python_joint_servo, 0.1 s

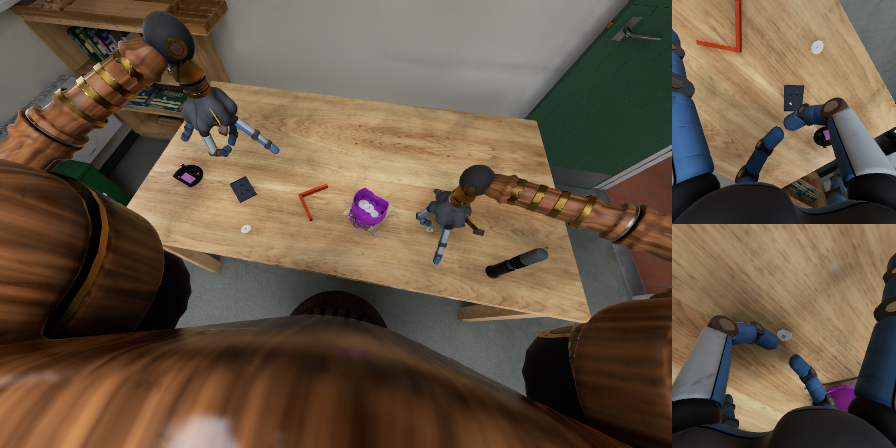R joints 65 78 -117 121 65 -74 -27, 517 -290 51, 0 0 -100, 1 100 0, 29, tips 0 -24 163, 146 0 157, 0 24 163, -146 0 157. L joints 78 77 -81 122 84 -105 42, 536 424 298, -1 0 -100, -100 0 1, 7, tips 0 13 163, 146 0 157, 0 -14 162, -144 0 160. Torso joints 359. Base. Camera 96 12 821, 42 8 -90, 18 -98 0
right.servo_j([1.131, 1.366, -2.043, 2.106, 1.133, -1.290, -0.476])
right.gripper.move(0.029)
right.move_thumb(0.000, -0.024, 0.163)
right.move_index(0.146, 0.000, 0.157)
right.move_middle(0.000, 0.024, 0.163)
right.move_ring(-0.146, 0.000, 0.157)
left.servo_j([1.367, 1.342, -1.408, 2.134, 1.462, -1.830, 0.739])
left.gripper.move(0.007)
left.move_thumb(0.000, 0.013, 0.163)
left.move_index(0.146, 0.000, 0.157)
left.move_middle(0.000, -0.014, 0.162)
left.move_ring(-0.144, 0.000, 0.160)
torso.move(0.359)
base.move(0.000, 0.000, 0.000)

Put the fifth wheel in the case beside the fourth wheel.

right.servo_j([1.131, 1.363, -2.045, 2.103, 1.130, -1.289, -0.473])
right.move_thumb(0.000, -0.025, 0.163)
right.move_index(0.146, 0.000, 0.158)
right.move_ring(-0.146, 0.000, 0.158)
left.move_thumb(0.000, 0.013, 0.162)
left.move_middle(0.000, -0.013, 0.162)
left.move_ring(-0.146, 0.000, 0.157)
